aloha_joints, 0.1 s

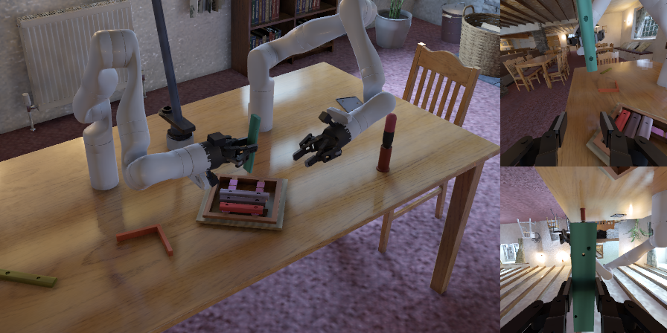R joints -6 45 8 91 -80 98 -45, 563 -120 320, -1 99 -11, -100 -1 6, 30. L joints -19 55 -26 87 -62 66 141, 592 74 226, 0 -97 -25, -99 3 -12, 48. Camera 1622 -916 1126, -66 51 -55, 60 80 2
[-0.335, 0.967, -0.447, 1.525, -1.085, 1.160, 2.458, 0.56, -0.110, 0.792, 0.132, 1.595, -1.402, 1.708, -0.787, 0.36]

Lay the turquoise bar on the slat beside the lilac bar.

[-0.369, 1.073, -0.510, 1.529, -1.173, 1.223, 2.477, 0.56, -0.055, 0.839, 0.086, 1.555, -1.511, 1.677, -0.756, 0.00]
